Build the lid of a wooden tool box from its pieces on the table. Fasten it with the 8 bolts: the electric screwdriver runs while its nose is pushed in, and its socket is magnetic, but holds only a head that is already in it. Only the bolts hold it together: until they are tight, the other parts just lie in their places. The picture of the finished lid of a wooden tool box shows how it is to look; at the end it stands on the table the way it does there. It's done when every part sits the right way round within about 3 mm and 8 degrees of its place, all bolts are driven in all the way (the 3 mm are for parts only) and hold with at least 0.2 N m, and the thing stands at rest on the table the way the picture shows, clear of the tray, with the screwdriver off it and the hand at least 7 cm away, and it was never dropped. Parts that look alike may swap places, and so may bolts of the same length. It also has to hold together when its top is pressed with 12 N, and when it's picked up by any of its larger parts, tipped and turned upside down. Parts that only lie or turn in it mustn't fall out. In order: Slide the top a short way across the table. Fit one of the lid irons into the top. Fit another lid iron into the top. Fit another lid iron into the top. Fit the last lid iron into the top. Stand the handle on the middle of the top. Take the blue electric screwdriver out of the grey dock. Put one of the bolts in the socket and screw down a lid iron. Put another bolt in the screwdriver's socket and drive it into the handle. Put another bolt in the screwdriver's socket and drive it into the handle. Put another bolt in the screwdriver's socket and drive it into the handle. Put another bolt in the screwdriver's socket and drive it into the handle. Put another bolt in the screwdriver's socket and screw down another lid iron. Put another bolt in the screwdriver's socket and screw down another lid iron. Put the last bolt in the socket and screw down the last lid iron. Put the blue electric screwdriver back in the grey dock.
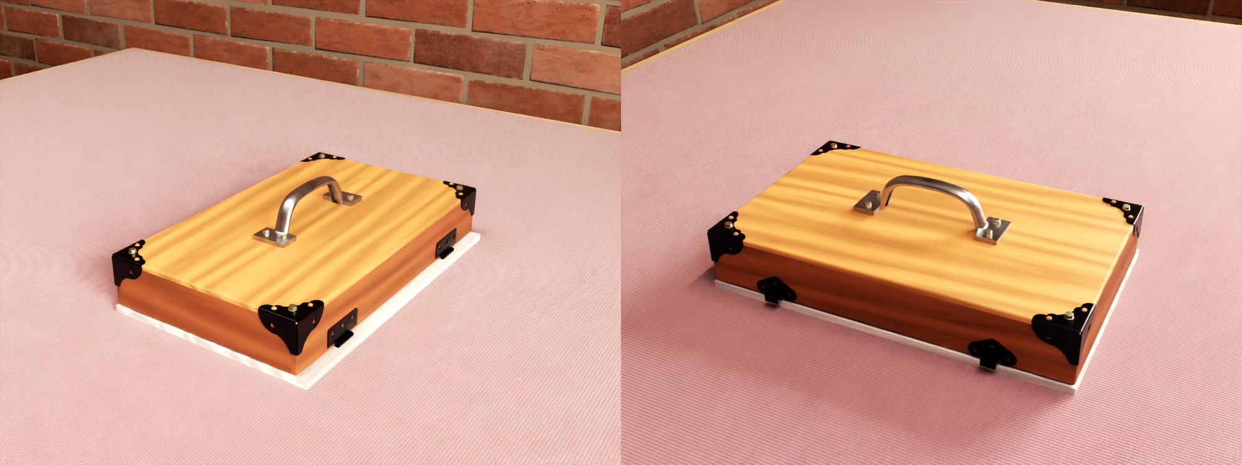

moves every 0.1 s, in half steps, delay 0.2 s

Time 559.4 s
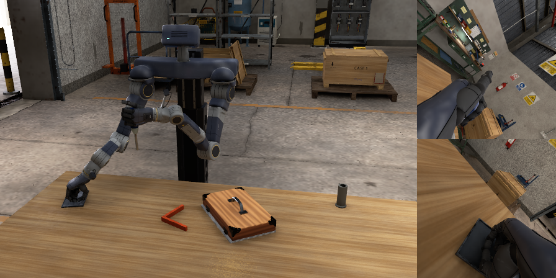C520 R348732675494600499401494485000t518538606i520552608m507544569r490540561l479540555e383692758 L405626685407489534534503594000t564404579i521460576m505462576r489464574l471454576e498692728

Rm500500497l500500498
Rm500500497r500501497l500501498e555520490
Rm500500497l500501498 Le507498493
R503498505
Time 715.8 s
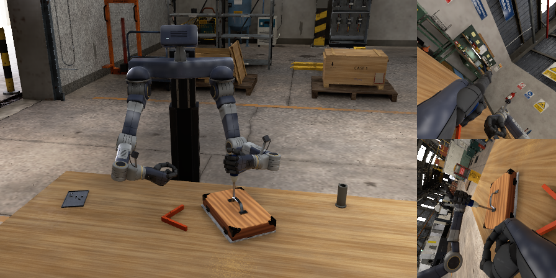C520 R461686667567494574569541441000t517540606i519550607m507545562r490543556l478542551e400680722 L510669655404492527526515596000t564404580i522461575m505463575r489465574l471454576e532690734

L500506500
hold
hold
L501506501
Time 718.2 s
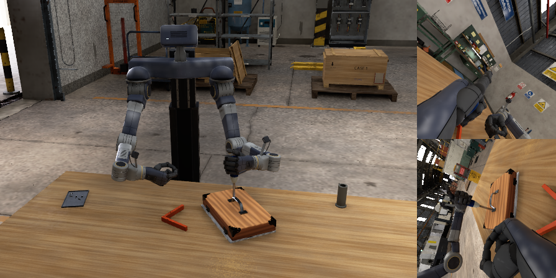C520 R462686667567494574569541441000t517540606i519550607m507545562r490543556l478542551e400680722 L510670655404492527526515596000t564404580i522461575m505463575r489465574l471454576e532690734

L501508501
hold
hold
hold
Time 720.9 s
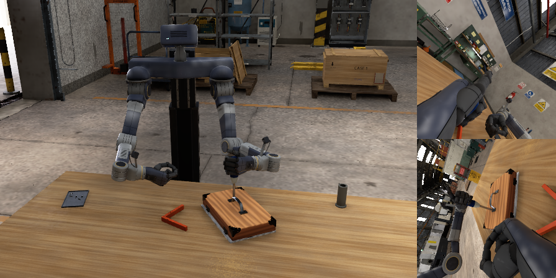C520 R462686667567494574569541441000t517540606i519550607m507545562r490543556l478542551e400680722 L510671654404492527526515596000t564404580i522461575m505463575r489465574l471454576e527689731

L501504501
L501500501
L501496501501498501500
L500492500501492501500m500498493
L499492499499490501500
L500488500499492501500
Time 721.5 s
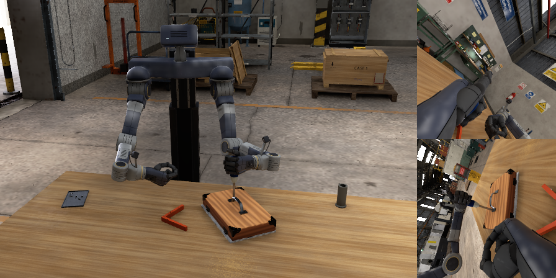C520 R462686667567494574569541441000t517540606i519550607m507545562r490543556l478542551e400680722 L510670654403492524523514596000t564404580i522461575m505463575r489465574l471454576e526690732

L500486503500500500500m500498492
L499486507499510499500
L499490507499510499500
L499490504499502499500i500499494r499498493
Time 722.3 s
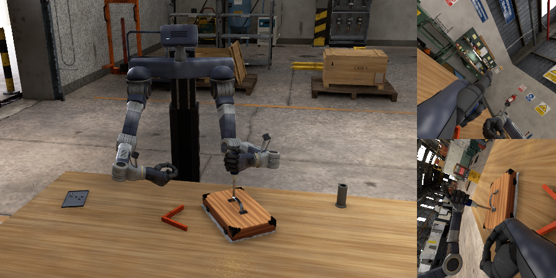C520 R462686667567494574569541441000t517540606i519550607m507545562r490543556l478542551e400680722 L510667654403491524523515596000t564404580i522461575m505464575r489465573l471454576e526690732

hold
hold
Ll500501498
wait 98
R497498503
R483502504495500503500t501503499i500498499m500500502r500499502l500499501 L499486501
R466506505488504505500t501501500i500503500m500499507r500499504l501498505 L497472503
R451508504479506505500t500497501i499507501r500498508 L493462505
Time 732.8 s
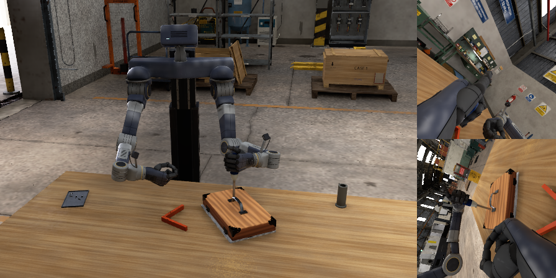C520 R459687667567497574568541439000t517540606i519550607m507544563r490543557l478541551e399680722 L510665654403491524523515596000t564404580i522461575m505464574r489466573l471454576e526690731

R439510505475508507500t500498501i499506501m499499509r500499505l501498507 L491460508
R430514507471508509500t500494501i499507501 L488458508
R421518507468510509500t500497500i499503500r500500502l500500504 L482456508500498500500
R415518508467510510500t500496500i499504500m500501502 L470454513
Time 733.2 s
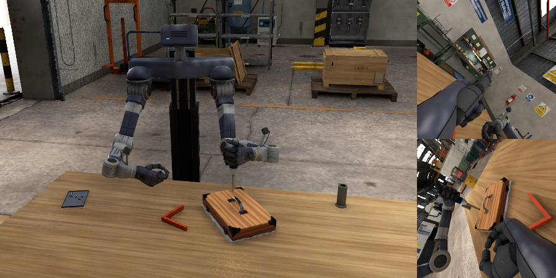C520 R448690667571512569563533430000t517537607i518557608m506543573r490541563l479539558e393683728 L509658655403491524523515596000t564404580i522461575m505464574r489466573l471454576e525689731

R414518509467508513500i500502500r500500502 L456456522500500503500
R414520512467506516500 L449456524500500503500
R413518513467506516500r500499501 L449458524500498503500
R412518515468506517500r500499501e466506532 L449458524
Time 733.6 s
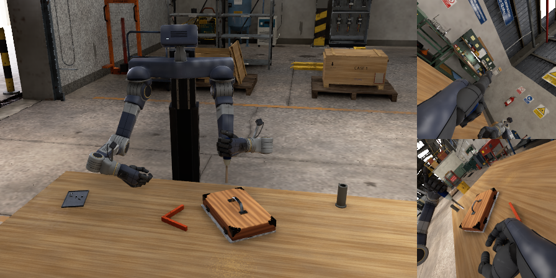C520 R429696668573535558555519419003t517534607i518560608m506544574r490541565l479539560e386687735 L500649658403489523522515596000t564404580i522461575m505464574r489466573l471454576e520691733

R412518518469506520500 L449460524500500503500
R410520519470506522500 L447458523500500503500
R412520521470504522500 L447458523
R411520522470502524500 L450456523499498501500
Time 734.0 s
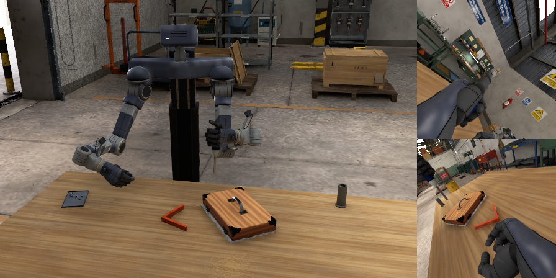C520 R410701671569558543549507413004t517533607i518560608m506544575r490540566l479539560e380689742 L489640663403487523521515597000t564404580i522462575m505464574r489466573l471454576e516694736

R409520524472502526500 L452456524500498503500
R409520526475502526500 L450458525500498503500
R410518529475500526500 L450458525
R410518529475500528500 L453458522499498501500
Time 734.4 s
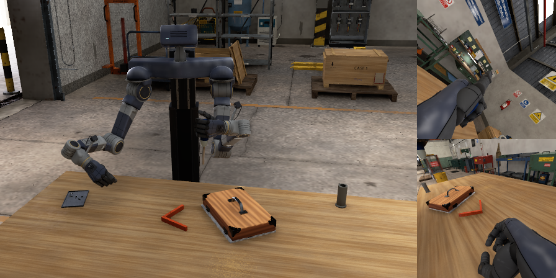C520 R389706675557577528547497412004t517533607i518560608m506544575r490540566l479539560e376690749 L477631667403485521519515597000t564404580i522462575m505464574r489466573l471454576e513695738

R411520531476500530500e479500532 L454460521500498503500
R411520533479498532500 L457464521500500503500
R411518536482498532500 L462466522
R416516535483498531500 L466466520499498501500
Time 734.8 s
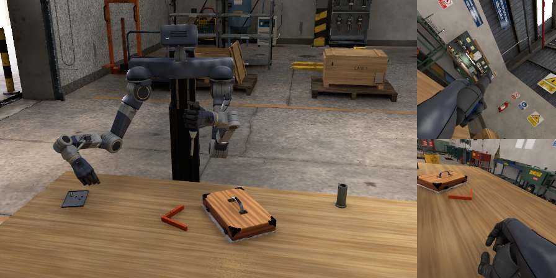C520 R368712681538592512549491413004t517533607i518560608m506544575r490540566l479539560e372690757 L467623671404483521518515597000t564404580i522462575m505464574r489466573l471454576e510694738

R420518533485496529500 L467468519
R427516528487496526500 L473474516
R435514525490498523500 L478476513500500500500e483494495
R446512521493498520500 L479480511500500503500
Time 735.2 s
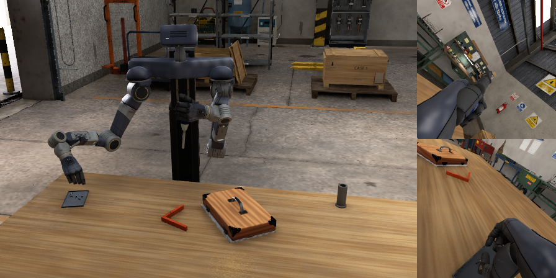C520 R349716687518598502553492415004t517533607i518560608m506544575r490540566l479539560e370690761 L459616675404482520517516597000t564404580i522462575m505464574r489466573l471454576e507694737

R456510517492498517500 L482482511
R465506512495498514500 L486484509
R475504510496498510500 L489486509
R489500506 L495492506
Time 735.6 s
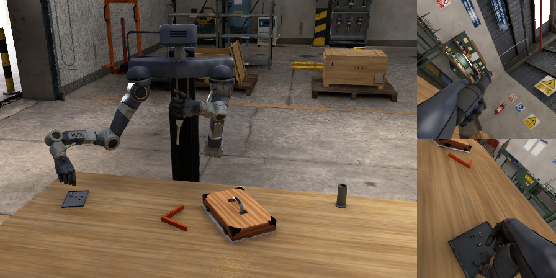C520 R338719690505600497555495416004t517533607i518560608m506544575r490540566l479539560e369690764 L455612676404480520517516597000t564404580i522462575m505464574r489466573l471454576e504692737

R497498503
hold
hold
hold
hold
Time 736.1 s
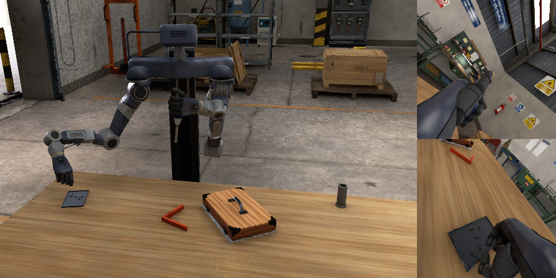C520 R336719690503600496555495417004t517533607i518560608m506544575r490540566l479539560e369689764 L454612677404480520517516597000t564404580i522462575m505464574r489466573l471454576e504692736

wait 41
R503500503
R503512503499504501500
R504526504499510501500
R506534505500512500500
R507536504500512500500
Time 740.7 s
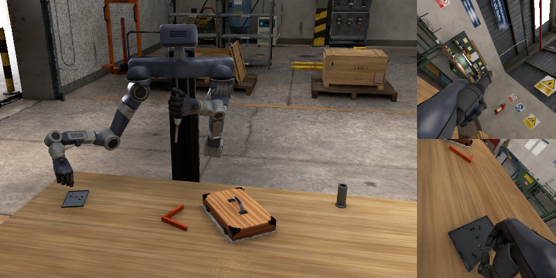C520 R336722691503600495552495415004t517533607i518560608m506544575r490540566l479539560e371691765 L454612677404480520517516597000t564404580i522462575m505464574r489466573l471454576e504692736

R506534503500510500500
R503528503
R503520503
R501512501 Li500499494
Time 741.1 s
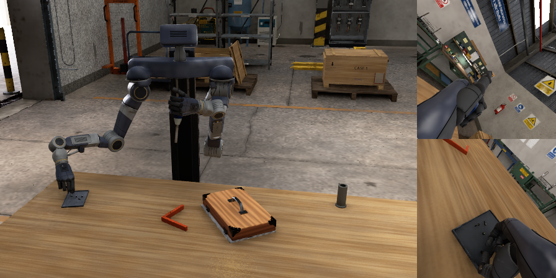C520 R337730691503600496546495412004t517533607i518560608m506544575r490540566l479539560e375693766 L454612677404480520517516597000t564404580i522462575m505464574r489466573l471454576e504692736

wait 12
Rt501499500
Rt501499499
hold
hold
R503500503t500500501
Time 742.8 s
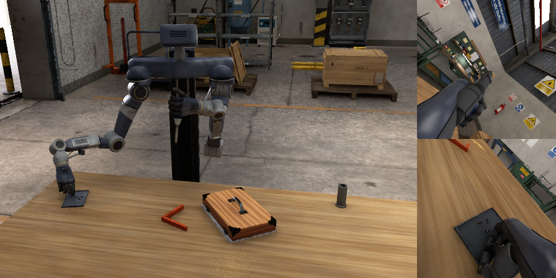C520 R337732691502600496547495412004t518533606i518560608m506544575r490540566l479539560e375694766 L454612677404480520517516597000t564404580i522462575m505464574r489466573l471454576e504692736

R503504503
R500506503
R500508503t499500501i500499500
Rt499500500i500499499
Rt499502499i500497498m500500498r500500499l500500498
R501506501t500504499i501495498m500500497r500500497
Rm500500497l501500497
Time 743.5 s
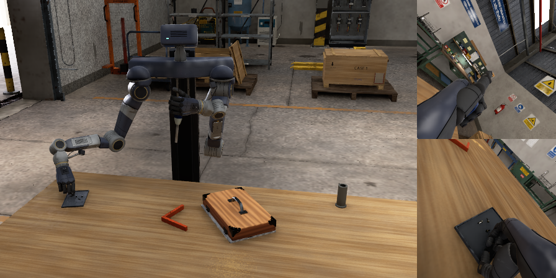C520 R337732691502600496547495412002t518534605i518560608m506544574r490540566l479539560e375694766 L454612677404480520517516597000t564404580i522462575m505464574r489466573l471454576e504692736

Rm500500497r500500497
Rt500502500i500498500m500500497r500500497l501501497
Rm500500497
Rt500502500i500498499m500500497r500500497l500500498
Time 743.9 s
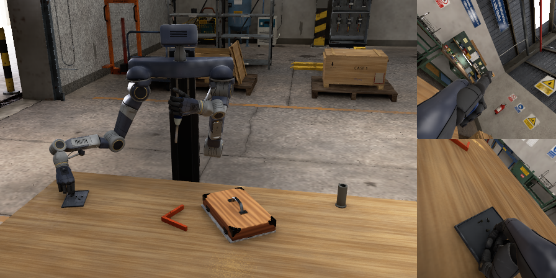C520 R337732691502600496547495412000t518537604i519556606m506544570r490540562l479539557e375694766 L454612677404480520517516597000t564404580i522462575m505464574r489466573l471454576e504692736

R504504501499500499500t500503500i500497499m500500497r500500497l500500498
R503504503494500497500m500500497l500500498
R503504503494500497500m500500497r500501498l500501498
hold
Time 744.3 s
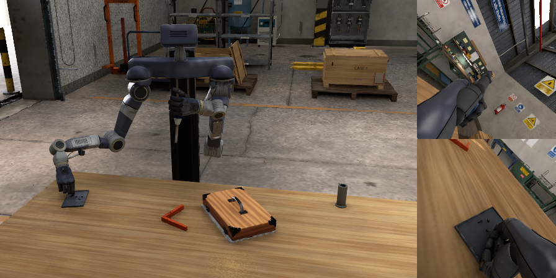C520 R337732691503600495546494412000t517538605i519555607m506544567r490540559l479540554e375694767 L454612677404480520517516597000t564404580i522462575m505464574r489466573l471454576e504692736

R503504503499500499500t500501499i500499499m500500499
Rt500499500i500500499m500500502r500499501l500499501
Rt500498500i500502500m500500502
Rt500496501i499503500
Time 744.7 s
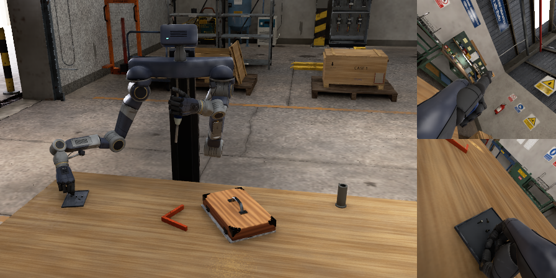C520 R337732691503600493546492412000t517538605i519555607m506544564r490541557l479541552e375694767 L454612677404480520517516597000t564404580i522462575m505464574r489466573l471454576e504692736

Rt500497501
Ri500501500
Rt500497501
hold
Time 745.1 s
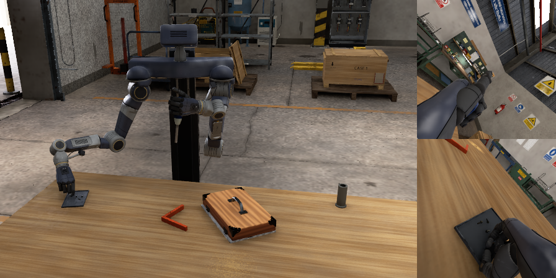C520 R337732691503600493546492412000t517536603i519558607m506544566r490540559l478540553e375694767 L454612677404480520517516597000t564404580i522462575m505464574r489466573l471454576e504692736

Rt501496501
Rt501496502
hold
Rt501496503
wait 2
R502502504t501496503
R502496504
R502490504
R500482503
R501474501t500501499i500501500m500500502r500500502l501500502
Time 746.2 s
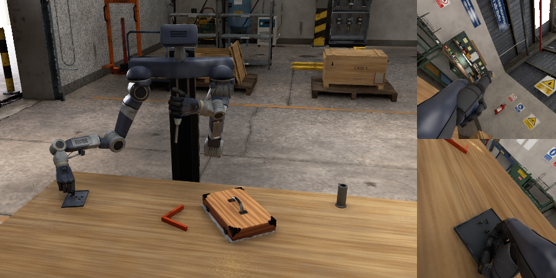C520 R337731691504600493546492412003t518533606i519558607m506544566r490540559l478540553e375694767 L454612677404480520517516597000t564404580i522462575m505464574r489466573l471454576e504692736

R501466501t499502499i499502500m500499505l500500503
R503472503i499502501m500500506r500501504l500500503
Rm500500505r500500504l500500503
R501496501m500500502r500501503
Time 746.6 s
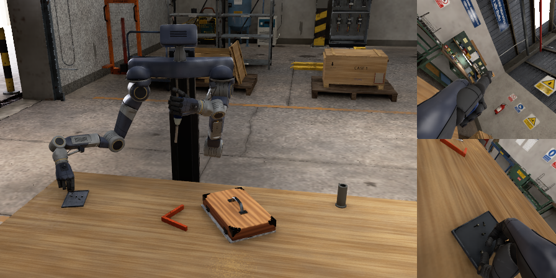C520 R337726691504600493546492412003t518533606i518560607m506543571r491540561l478540556e374693767 L454612677404480520517516597000t564404580i522462575m505464574r489466573l471454576e504692736

Rm500500502r500500502l500500502
Rr500500502
hold
Rl500499501
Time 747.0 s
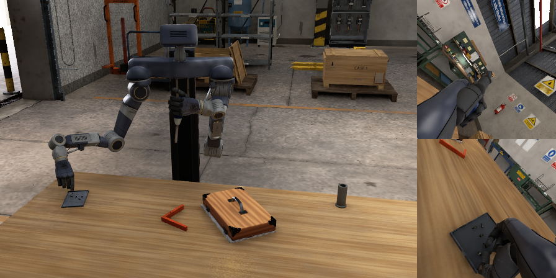C520 R337725691504600493546492412003t517534606i518561608m506543574r491540565l478540559e374693766 L454612677404480520517516597000t564404580i522462575m505464574r489466573l471454576e504692736

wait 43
R500502500501496501500
R497508497503490503500
R497514497503486503500
R497520497501488501500
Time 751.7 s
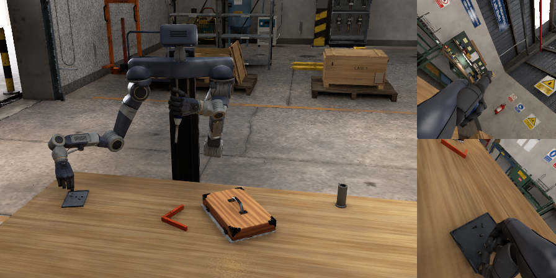C520 R337726691503600494549493413003t517534606i518561608m506543574r491540566l478539560e373692766 L454612677404480520517516597000t564404580i522462575m505464574r489466573l471454576e504692736

R499520499501492501500
R500518500
R500512503
hold
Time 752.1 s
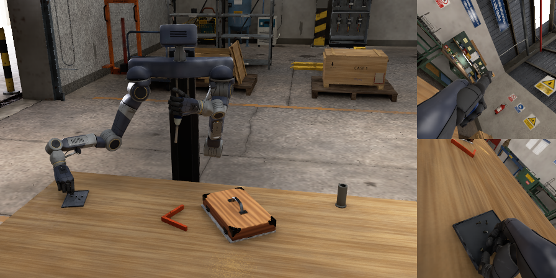C520 R336731690503600496555495417003t517534606i518561608m506543574r491540566l478539560e371691764 L454612677404480520517516597000t564404580i522462575m505464574r489466573l471454576e504692736

hold
R501500501t500499501
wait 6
Rt500499501
hold
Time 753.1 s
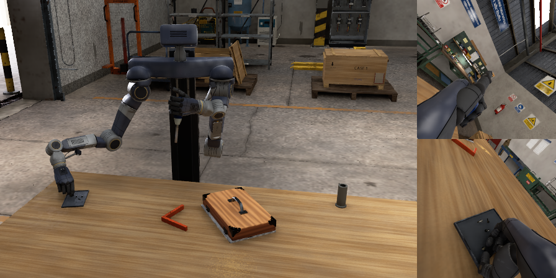C520 R336732690502600496555495416003t518534606i518560608m506543574r491540566l478539560e371691764 L454612677404480520517516597000t564404580i522462575m505464574r489466573l471454576e504692736

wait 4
Rt500499501
hold
R501502501
hold
Rt500501500i500499499
Rt500503499i500497499m500500499r499500499l501501499
Rt500505498i501495498m500500497r500500497l501501497
R503502503r500500497
Rm500500497r500500497l501500497
Rt500502500i500498500m500500497r500500497l500500498
R501500501m500500497r500500497l500500498
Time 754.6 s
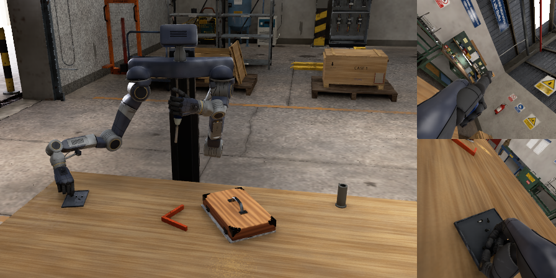C520 R336732690502600496555495416000t518538604i519556606m507543571r490540562l479540557e372691764 L454612677404480520517516597000t564404580i522462575m505464574r489466573l471454576e504692736

R501502501t500502500i500498500m500500497r500500497l500500498
R501504501t500502500i500498500m500500497r500501497l500501498
Rt500498502i500502502m500500502r499502505l500500502
R501504501499500499500i499503502r500500507
